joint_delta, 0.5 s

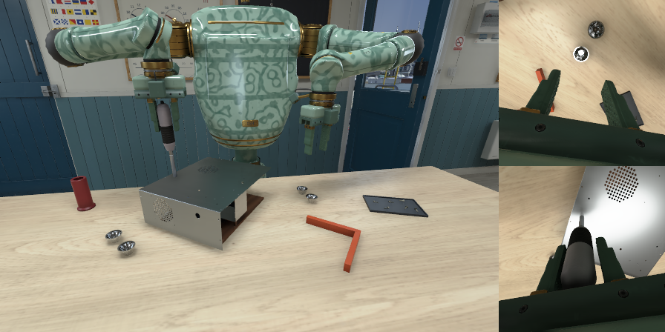R joints 79 59 -78 125 -133 118 28, 362 -246 253, -9 0 -100, 3 100 0, 36. L joints 85 43 -99 120 106 -95 135, 369 158 176, -4 -2 -100, -47 88 0, 54. Torso joints 372. Base. Camera 981 -118 364, -93 12 -35, 14 99 -1

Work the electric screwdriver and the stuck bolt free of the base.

R500500500500500500502500 B500500500
